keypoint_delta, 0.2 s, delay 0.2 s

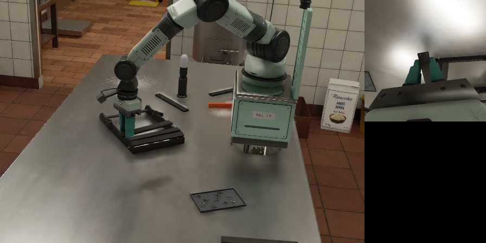R -140 762 1532, 0 100 0, -60 0 80, 25. Camera 874, 3 42 91, 100 -6 0

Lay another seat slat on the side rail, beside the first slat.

R494513591492500502509500496
